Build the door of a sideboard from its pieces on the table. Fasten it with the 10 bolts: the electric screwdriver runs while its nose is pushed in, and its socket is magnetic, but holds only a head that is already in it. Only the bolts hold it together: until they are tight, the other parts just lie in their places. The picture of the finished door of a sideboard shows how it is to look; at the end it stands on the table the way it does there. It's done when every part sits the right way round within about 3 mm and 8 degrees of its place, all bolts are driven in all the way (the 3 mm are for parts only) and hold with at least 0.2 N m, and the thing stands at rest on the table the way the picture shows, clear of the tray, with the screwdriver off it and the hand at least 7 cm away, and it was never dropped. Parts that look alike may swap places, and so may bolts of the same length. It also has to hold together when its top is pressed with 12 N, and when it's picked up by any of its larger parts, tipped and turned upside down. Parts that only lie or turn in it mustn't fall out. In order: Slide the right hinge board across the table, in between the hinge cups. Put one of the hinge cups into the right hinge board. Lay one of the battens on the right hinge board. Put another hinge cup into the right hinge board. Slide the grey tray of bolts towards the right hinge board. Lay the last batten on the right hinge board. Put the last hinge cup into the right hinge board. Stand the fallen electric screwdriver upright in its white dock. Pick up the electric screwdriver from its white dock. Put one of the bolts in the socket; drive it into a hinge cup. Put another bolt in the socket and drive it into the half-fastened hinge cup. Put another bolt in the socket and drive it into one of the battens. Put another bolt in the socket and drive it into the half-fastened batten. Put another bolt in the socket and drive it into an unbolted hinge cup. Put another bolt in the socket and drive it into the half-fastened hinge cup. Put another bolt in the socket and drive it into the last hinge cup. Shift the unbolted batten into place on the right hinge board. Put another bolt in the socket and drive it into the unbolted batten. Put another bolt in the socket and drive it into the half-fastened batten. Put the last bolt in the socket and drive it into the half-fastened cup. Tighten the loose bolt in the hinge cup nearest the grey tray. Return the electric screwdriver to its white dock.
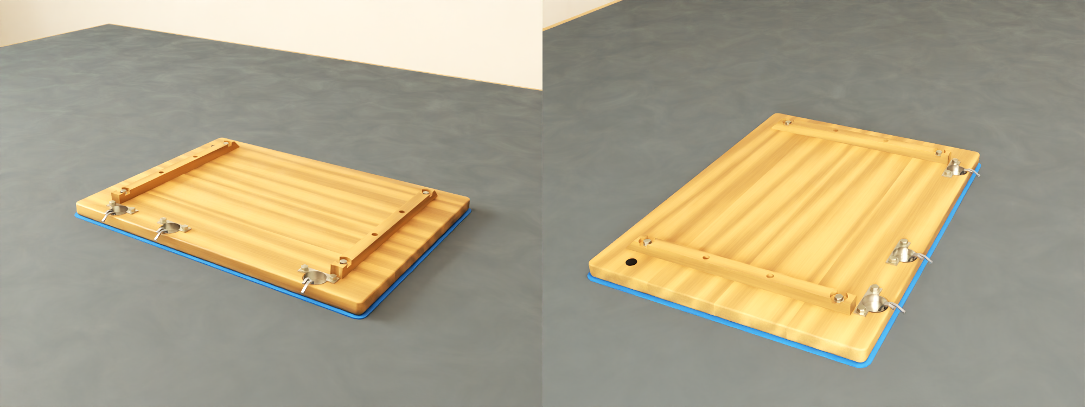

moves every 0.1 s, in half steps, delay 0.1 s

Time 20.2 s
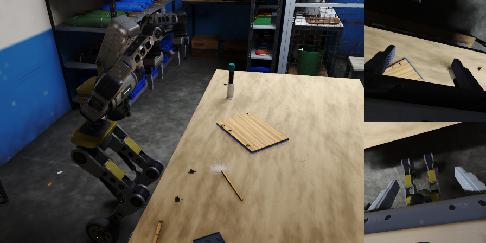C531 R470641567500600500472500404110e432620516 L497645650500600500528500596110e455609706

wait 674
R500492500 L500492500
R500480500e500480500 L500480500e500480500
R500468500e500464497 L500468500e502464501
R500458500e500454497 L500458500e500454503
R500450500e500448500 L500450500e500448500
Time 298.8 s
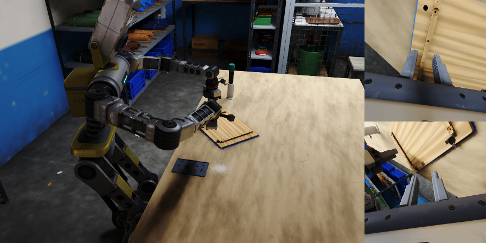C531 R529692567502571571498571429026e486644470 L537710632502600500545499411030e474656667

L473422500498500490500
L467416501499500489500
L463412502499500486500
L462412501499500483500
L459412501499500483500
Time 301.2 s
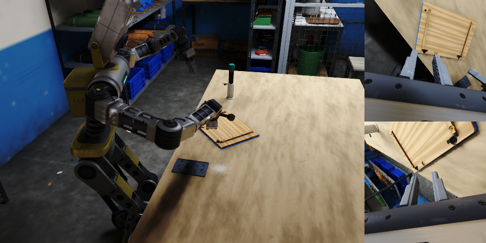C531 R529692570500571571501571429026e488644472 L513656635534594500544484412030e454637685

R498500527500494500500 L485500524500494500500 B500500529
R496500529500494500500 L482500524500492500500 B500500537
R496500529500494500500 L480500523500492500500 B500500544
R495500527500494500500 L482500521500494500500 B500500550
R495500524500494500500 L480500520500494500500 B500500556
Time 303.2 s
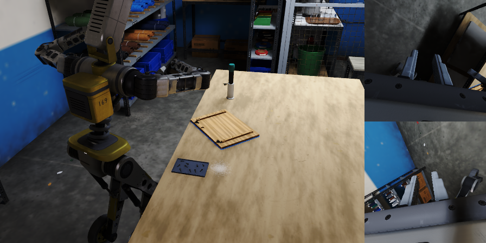C531 R456692672436571531564571469026e520646586 L390656686515594530599484501030e319632657

R514500493500504500500 L516500503500504500500 B500500561
R515500495500504500500 L519500503500504500500 B500500555
R518500495500506500500 L520500504500504500500 B500500548
R524500494500506500500 L523500507500504500500e515502519 B500500542
R525500493500506500500 L525500508500506500500 B500500535
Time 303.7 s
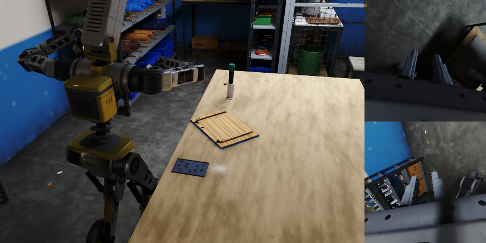C531 R436692678432571520568571480026e515646608 L369656681510594532597484518030e304634639

R524500494500506500500 L526500507500506500500 B500500527
R527502494500506500500 L527500508500506500500 B500500520
R527500494500506500500 L528498511502508501500 B500500512
R528500495500506500500 L529500509500508500500 B501500505
R527500494500506500500 L527500508500506500500 B507500500
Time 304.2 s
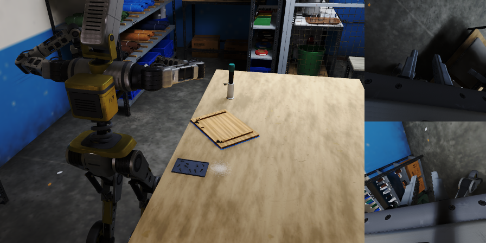C531 R434692679432571518569571482026e516645613 L366656680509594533597484520030e302636635

R521500494500506500500 L522500508500504500500 B517500499
R513502498 L512502508 B528500500
R506502502 L506502505500502500500 B539500500
B548500500
B555500500
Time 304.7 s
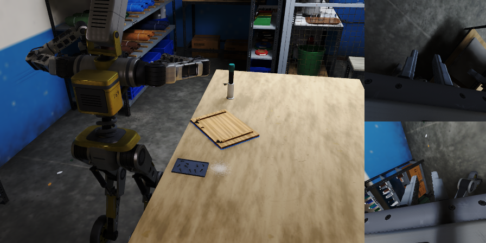C531 R442691691433571521568571480026e522644621 L375656695510594533597484516030e309637650

B560500500
B564500500
B565500500
B564500500
B561500500
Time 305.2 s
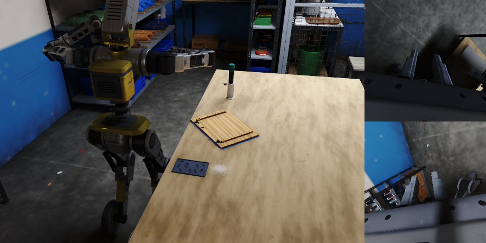C531 R452692724432571520568571480026e532644653 L385656728510594532597484516030e318637682

B557500500
B551500500
B543500500
B533500500
B522500500
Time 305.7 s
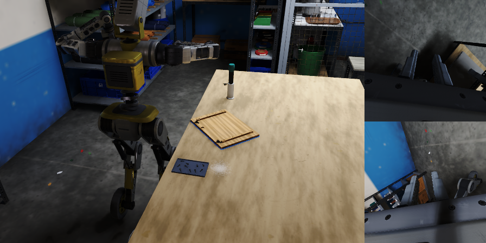C531 R460692753432571520568571480026e541644685 L393656756510594532597484516030e328637714

B511500500
B502500498
R503498497500502500500 L504500498 B499500493
R511498496500504500500 L511500502500502500500 B499500486
R521500494500506500500 L520500507500506500500 B500500479
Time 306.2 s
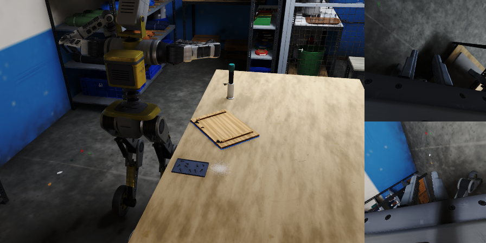C531 R464692754433571523567570477026e544644684 L397656759511594532598484514030e331638720

R525502493500506500500 L526500507500506500500 B501500472
R525500493502506501500 L527500505500506500500 B501500465
R524500491500506500500 L529500507500506500500 B501500458
R523500489500506500500 L526500504500506500500e518496516 B500500452
R521500489500506500500e515492483 L524500503500506500500 B500500447
